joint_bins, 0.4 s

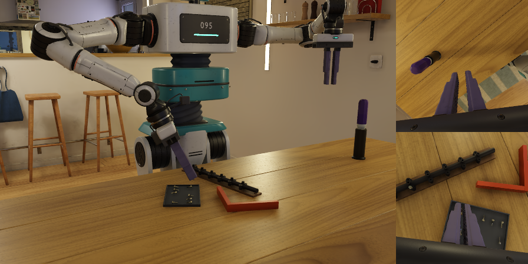R joints 72 68 -108 118 -110 37 -11, 394 -206 48, 22 40 -89, 91 -42 3, 6. L joints 76 82 -59 116 -84 106 5, 359 399 287, 0 0 -100, -50 -87 0, 15. Torso joints 401. Base. Camera 1261 -708 379, -84 51 -20, 52 86 0

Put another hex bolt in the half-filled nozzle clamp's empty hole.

149 81 127 145 108 211 186 0 128 128 128 128 128 128 128 30 128 128 128 128
